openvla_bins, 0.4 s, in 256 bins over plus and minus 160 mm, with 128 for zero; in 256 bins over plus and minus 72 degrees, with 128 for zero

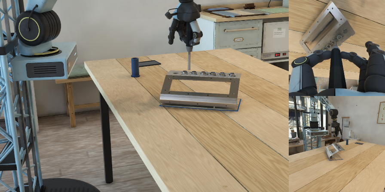R 186 -220 1773, 10 91 41, -47 -32 82, 21, tips 0 -26 158, 30 95 177, 0 19 160, -30 95 176. Camera 579, -3 -95 -31

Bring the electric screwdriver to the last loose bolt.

156 128 125 128 128 127 11 128 128 128 128 128 128 128 128 128 128 128 128
